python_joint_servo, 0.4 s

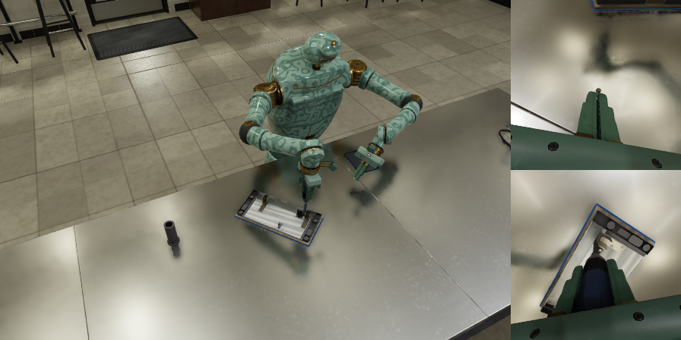R joints 114 41 -82 71 136 -129 -6, 647 -312 146, 0 -1 -100, 99 -14 1, 30. L joints 97 29 -84 99 -109 56 -23, 584 -26 57, 18 -67 -72, -96 -26 1, 2. Torso joints 148. Base. Camera 1472 -873 1192, -67 29 -68, 41 91 -2
right.servo_j([1.994, 0.717, -1.425, 1.233, 2.368, -2.244, -0.106])
right.gripper.move(0.030)
left.servo_j([1.688, 0.514, -1.466, 1.725, -1.910, 0.979, -0.405])
left.gripper.move(0.002)
torso.move(0.148)
base.move(0.000, 0.000, 0.000)

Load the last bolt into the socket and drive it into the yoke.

right.servo_j([2.047, 0.704, -1.442, 1.205, 2.430, -2.294, -0.082])
right.gripper.move(0.000)
left.servo_j([1.688, 0.515, -1.466, 1.727, -1.910, 0.978, -0.404])
left.gripper.move(0.000)
